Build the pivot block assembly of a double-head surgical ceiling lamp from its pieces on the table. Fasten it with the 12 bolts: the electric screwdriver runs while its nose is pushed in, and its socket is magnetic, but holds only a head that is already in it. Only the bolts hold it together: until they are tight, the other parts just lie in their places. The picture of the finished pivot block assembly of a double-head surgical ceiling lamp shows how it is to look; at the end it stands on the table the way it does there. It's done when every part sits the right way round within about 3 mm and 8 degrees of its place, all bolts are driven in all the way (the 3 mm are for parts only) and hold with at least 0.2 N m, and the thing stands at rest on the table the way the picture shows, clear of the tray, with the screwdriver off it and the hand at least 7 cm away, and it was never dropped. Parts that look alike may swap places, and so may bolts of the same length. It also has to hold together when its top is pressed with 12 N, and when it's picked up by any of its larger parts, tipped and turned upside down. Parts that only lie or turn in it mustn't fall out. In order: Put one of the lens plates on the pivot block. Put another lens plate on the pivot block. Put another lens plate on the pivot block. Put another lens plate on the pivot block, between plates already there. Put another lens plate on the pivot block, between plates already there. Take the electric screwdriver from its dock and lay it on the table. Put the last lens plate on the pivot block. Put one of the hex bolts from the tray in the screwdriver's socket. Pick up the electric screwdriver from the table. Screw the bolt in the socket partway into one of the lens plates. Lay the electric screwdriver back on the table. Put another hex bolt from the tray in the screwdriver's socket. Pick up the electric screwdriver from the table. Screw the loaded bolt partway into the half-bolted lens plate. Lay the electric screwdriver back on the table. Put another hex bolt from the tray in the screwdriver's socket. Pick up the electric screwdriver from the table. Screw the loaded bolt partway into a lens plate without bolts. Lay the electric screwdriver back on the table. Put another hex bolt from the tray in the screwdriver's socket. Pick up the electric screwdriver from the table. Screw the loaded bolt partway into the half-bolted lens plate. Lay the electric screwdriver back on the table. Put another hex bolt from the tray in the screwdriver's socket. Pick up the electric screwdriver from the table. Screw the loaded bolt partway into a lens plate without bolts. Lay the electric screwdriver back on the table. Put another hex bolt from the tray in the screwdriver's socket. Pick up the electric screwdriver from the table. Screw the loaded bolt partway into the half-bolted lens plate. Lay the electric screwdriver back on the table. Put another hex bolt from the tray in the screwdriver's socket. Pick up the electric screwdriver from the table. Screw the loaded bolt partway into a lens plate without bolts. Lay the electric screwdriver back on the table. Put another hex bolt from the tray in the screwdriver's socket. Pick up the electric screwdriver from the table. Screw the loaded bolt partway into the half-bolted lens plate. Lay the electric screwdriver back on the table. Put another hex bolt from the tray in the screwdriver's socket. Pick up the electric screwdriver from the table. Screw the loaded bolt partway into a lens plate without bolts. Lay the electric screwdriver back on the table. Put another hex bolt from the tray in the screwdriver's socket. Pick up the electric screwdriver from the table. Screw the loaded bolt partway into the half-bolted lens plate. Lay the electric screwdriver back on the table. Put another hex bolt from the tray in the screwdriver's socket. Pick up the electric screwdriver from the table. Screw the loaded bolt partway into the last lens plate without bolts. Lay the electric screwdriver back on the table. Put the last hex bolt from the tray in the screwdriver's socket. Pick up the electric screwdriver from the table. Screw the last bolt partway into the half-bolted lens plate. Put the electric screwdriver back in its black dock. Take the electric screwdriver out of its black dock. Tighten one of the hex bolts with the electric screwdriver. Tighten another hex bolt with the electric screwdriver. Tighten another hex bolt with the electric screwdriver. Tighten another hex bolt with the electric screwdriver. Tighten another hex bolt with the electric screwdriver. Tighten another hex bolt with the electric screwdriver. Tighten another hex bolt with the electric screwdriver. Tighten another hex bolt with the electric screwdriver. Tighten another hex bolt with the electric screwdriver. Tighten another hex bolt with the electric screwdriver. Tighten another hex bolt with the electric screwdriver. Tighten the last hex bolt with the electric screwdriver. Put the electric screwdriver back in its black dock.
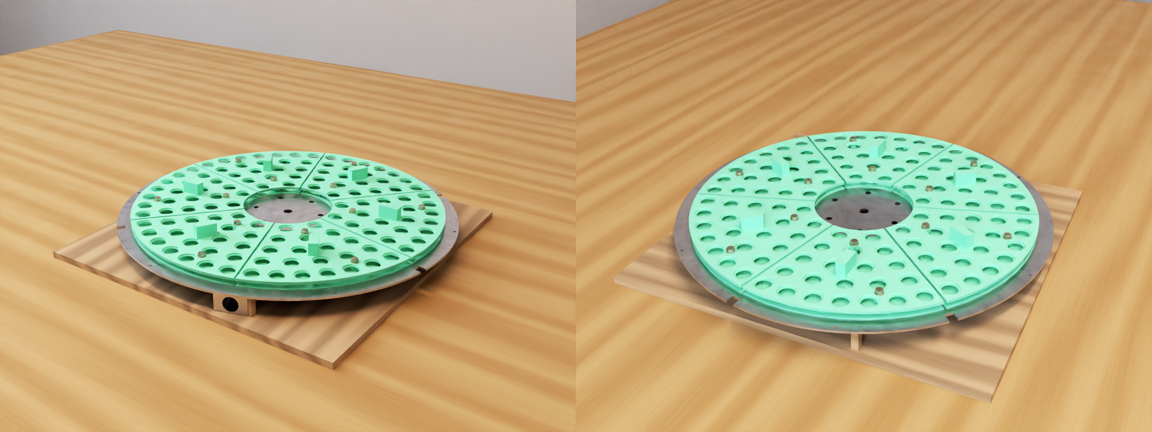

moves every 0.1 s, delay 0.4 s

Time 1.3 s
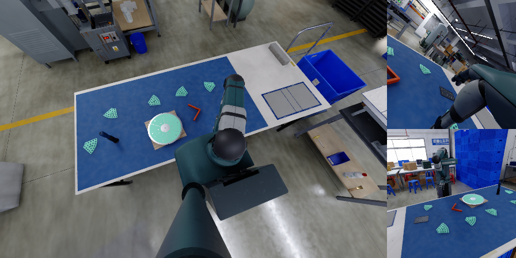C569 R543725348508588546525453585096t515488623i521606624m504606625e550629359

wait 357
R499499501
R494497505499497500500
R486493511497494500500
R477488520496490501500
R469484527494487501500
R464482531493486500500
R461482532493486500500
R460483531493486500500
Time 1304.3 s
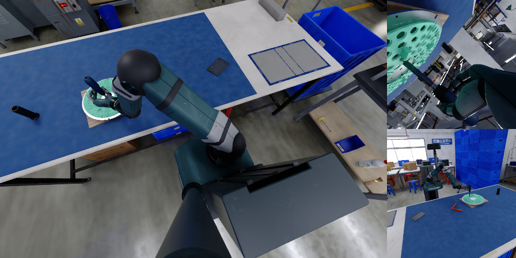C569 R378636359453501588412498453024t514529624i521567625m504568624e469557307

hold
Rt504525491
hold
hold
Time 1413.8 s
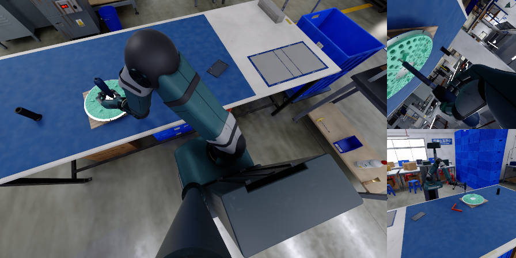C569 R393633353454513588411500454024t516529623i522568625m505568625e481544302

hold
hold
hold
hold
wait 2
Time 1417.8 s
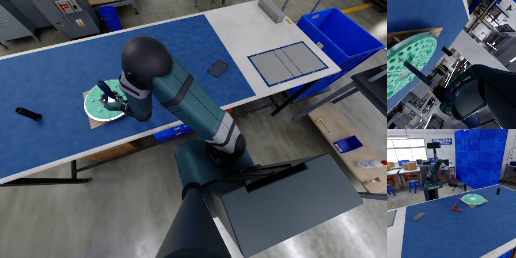C569 R394637353454508588411501454024t516529623i520568625m504568625e477548304

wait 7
Rt501525490
hold
hold
hold
Rt501525491
hold
hold
R501499500
R502499499
hold
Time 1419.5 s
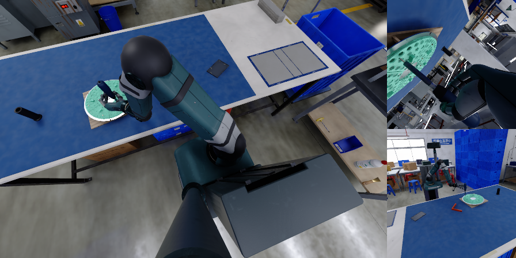C569 R394637353454508588411501454024t516529623i520568625m504568625e477548304

R501499500
hold
Rt500525491
hold
hold
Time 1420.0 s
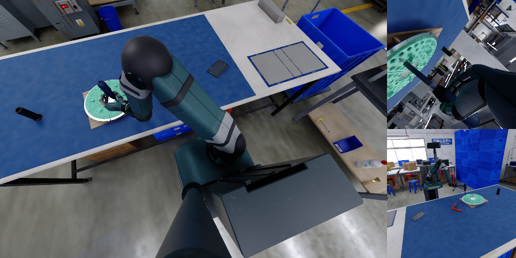C569 R394637353454508588411501454024t516529623i520568625m504568625e477548304

Ri500483495
hold
hold
hold
hold
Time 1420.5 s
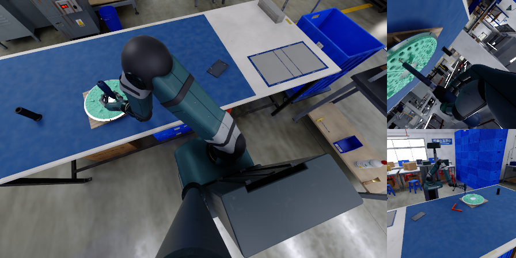C569 R394637353454508588411501454024t515529623i520568625m504568625e477548304

hold
hold
hold
hold
Rt502525490
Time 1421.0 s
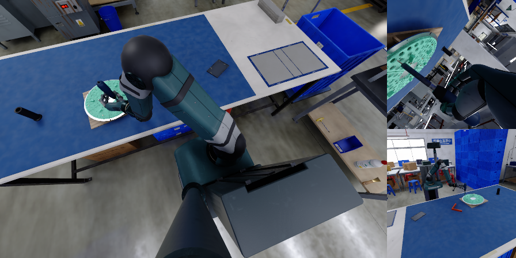C569 R394637353454508588411501454024t515529623i521568625m504568625e477548304

hold
hold
Rt502525491
Rm500491497
Ri499482494
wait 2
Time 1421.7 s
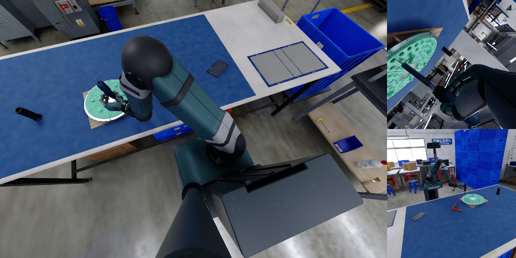C569 R394637353454508588411501454024t515529623i521568625m504569625e477548304

hold
hold
hold
hold
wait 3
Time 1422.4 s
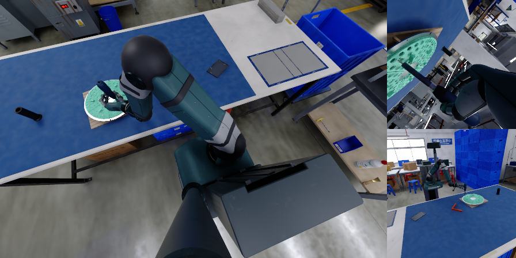C569 R394637353454508588411501454024t515529623i521568625m504568625e477548304

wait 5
Rt503525491
hold
hold
hold
hold
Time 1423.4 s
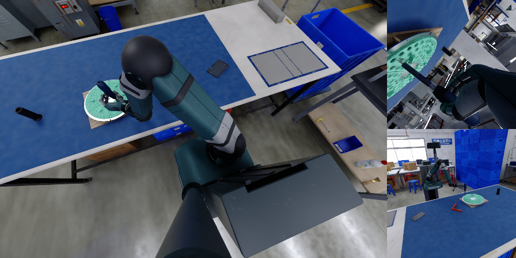C569 R394637353454508588411501454024t515529623i521568625m504568625e477548304

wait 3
Rt501525490
hold
hold
Rt501525491
hold
hold
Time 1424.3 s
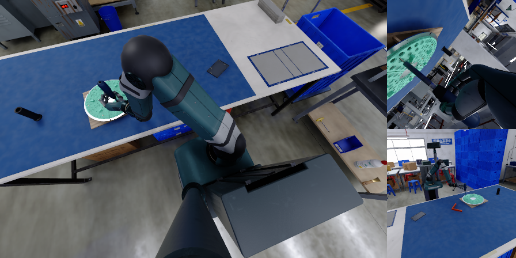C569 R394637353454508588411501454024t517529623i521568625m504568625e477548304

hold
hold
hold
hold
hold
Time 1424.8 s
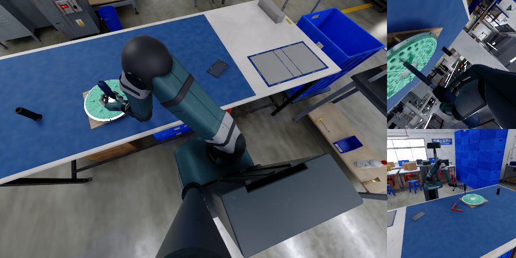C569 R394637353454508588411501454024t516529623i521568625m504568625e477548304

hold
Rt500525490
hold
R501498499t500525491
R502498499
hold
R501499500
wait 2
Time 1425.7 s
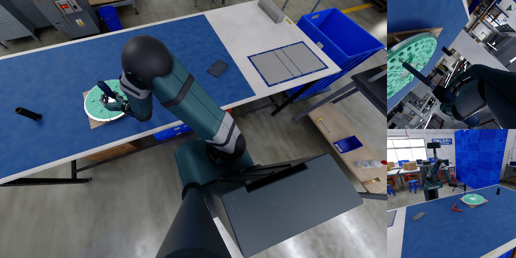C569 R394637353454508588411501454024t516529623i521568625m504568625e477548304

hold
hold
hold
hold
hold
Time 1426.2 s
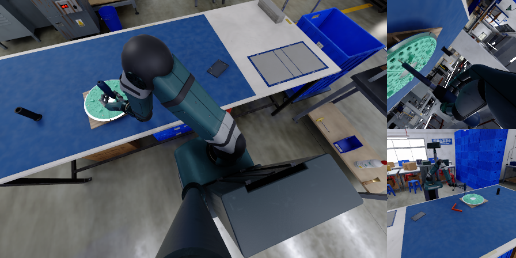C569 R395636352454508588411501454024t515529623i521567625m504568625e477548304

R500499500
hold
hold
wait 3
Rt502525491
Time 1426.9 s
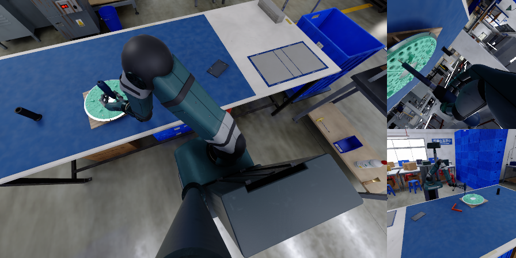C569 R395636353454508588411501454024t515529623i521567625m504568625e477548304

hold
hold
hold
hold
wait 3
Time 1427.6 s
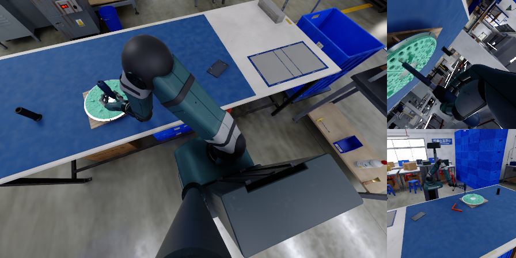C569 R395636353454508588411501454024t516529623i521567625m504568625e477548304

hold
hold
hold
hold
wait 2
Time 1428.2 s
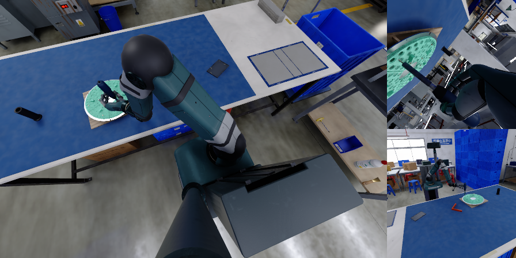C569 R395636353454508588411501454024t516529623i521567625m504568625e477548304

hold
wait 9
R498500499
R496501498
hold
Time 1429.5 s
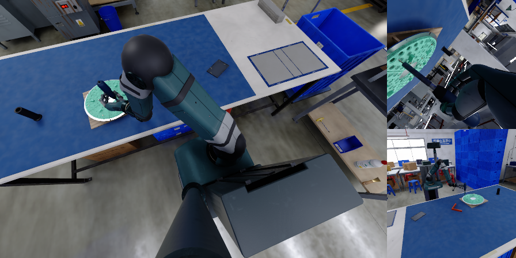C569 R395636353454508588411501454024t516529623i521567625m504568625e477548304

R499499500500500501500
hold
hold
hold
hold
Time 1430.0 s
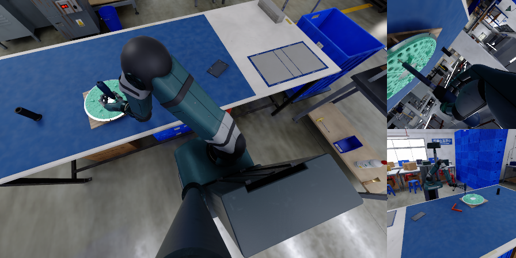C569 R394637352454508588412501453024t516529623i521567625m504568625e477548303

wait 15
R501499499
R502499499
R502499500
hold
hold
hold
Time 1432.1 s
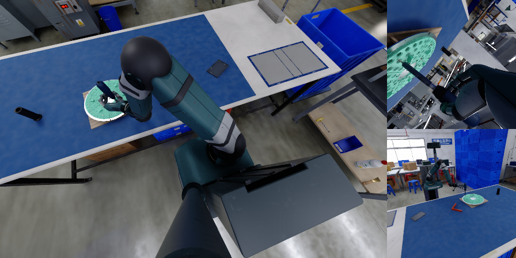C569 R393637352454507588412500453024t516529623i521567625m504568625e477548304

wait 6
R500500500
R500502500
R500504500
hold
hold
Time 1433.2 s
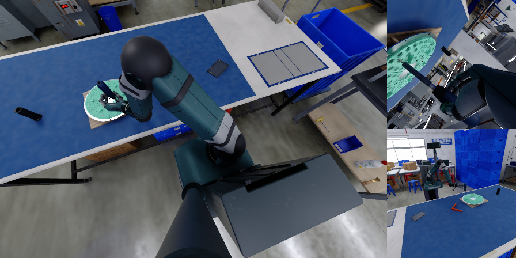C569 R394637352454507588411500454024t516529623i521567625m504568625e477548304

hold
hold
hold
hold
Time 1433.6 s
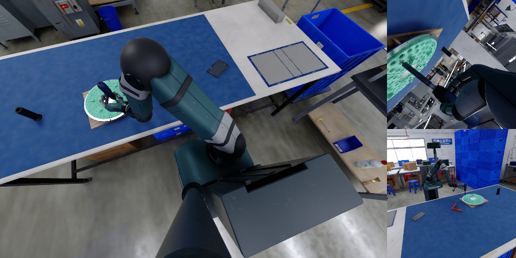C569 R394638352454507588411500454024t516529623i521567625m504568625e476549304

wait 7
R501499499
hold
hold
hold
hold
hold
hold
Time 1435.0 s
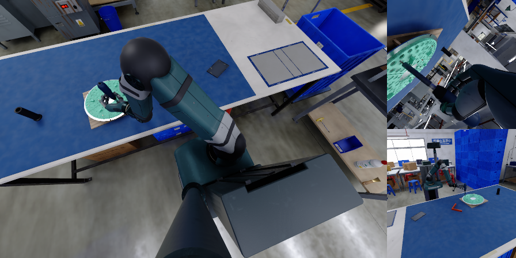C569 R394638352454507588412500453024t516529623i521567625m504568625e476549304

hold
hold
hold
hold
hold
R500501500
R500504500
R500505500e501505500
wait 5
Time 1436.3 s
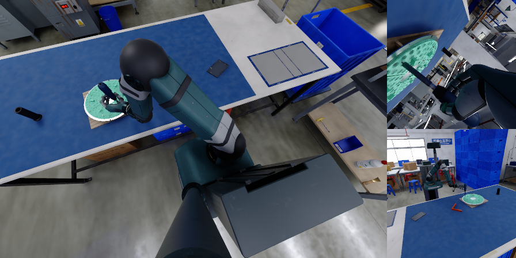C569 R394639352454507588412500453024t515529623i521567625m504568625e475550304

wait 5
Rt503525491
R500502500
R500505500
R500508500e500507500
R501506500500500499500
R501504500
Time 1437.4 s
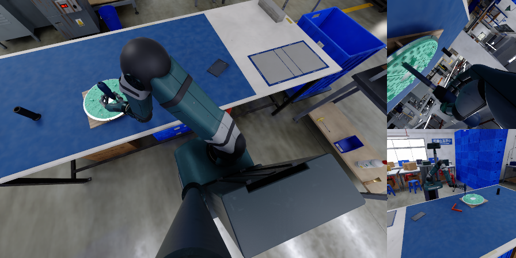C569 R394638352454507588412500453024t515529623i521567625m504568625e476549304

hold
hold
hold
hold
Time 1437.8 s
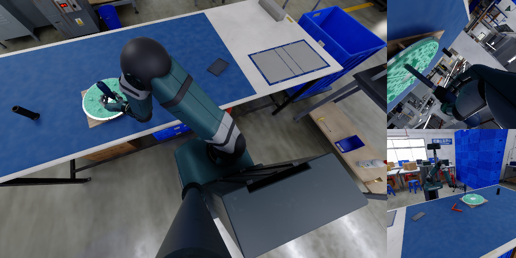C569 R394637352454507588412500453024t514529623i520568625m504568625e476549304

hold
hold
hold
hold
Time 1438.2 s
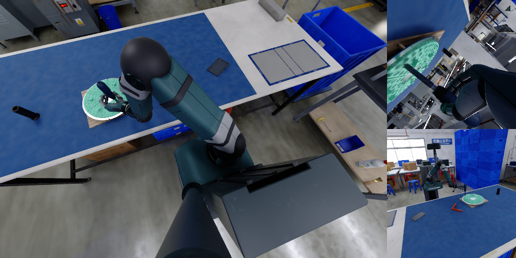C569 R394637352454507588412500453024t514529623i520568625m504568625e476549304

Rt504525491
hold
hold
hold
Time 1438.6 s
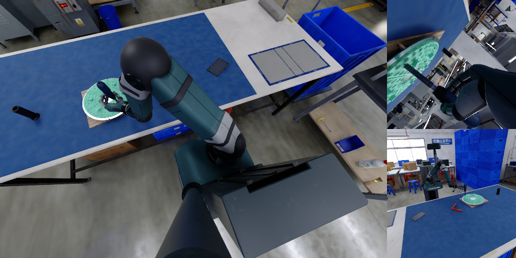C569 R394637352453507588412500453024t515529623i520568625m504568625e476549304

hold
hold
hold
hold
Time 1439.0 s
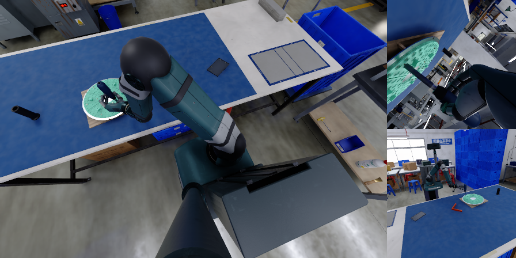C569 R394637352453507588412500453024t515529623i520568625m504568625e476549304

hold
hold
Rt504525491m500492498
hold
